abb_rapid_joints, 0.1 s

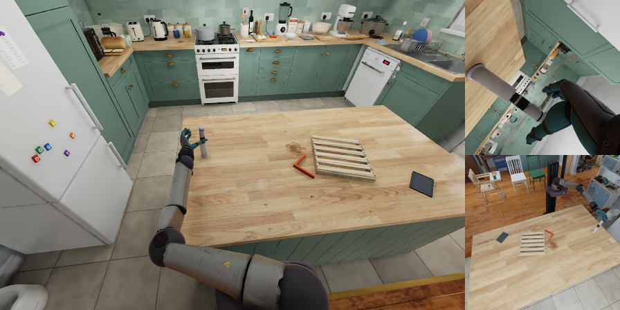R joints -62 102 -89 65 -25 -1 35, 798 237 183, 76 -64 -8, 63 77 -8, 96, tips 15 -9 124, 21 102 125, 4 102 125, -13 103 121, -28 102 104. Torso joints 680. Base. Camera 23 146 808, 70 -9 -71, -13 -99 0
MoveAbsJ [-61.9,102.2,-89.3,65.0,-25.4,-1.3,35.5], vmax, fine, tool0;
g_MoveTo 96.0;
Set_thumb [15.1,-9.2,124.0];
Set_index [21.1,102.4,125.4];
Set_middle [4.1,102.2,125.3];
Set_ring [-12.5,102.7,121.4];
Set_little [-28.2,102.1,103.5];
Set_torso [679.9];
Set_base [0.0,0.0,0.0];

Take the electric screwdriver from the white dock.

MoveAbsJ [-55.9,105.5,-92.9,59.5,-22.8,-1.8,36.9], vmax, fine, tool0;
g_MoveTo 95.6;
Set_thumb [15.1,-8.2,123.9];
Set_index [21.1,102.4,125.5];
Set_middle [4.0,101.5,125.6];
Set_ring [-12.6,102.7,121.4];
Set_little [-28.1,102.2,103.9];
Set_base [-0.1,0.0,0.0];
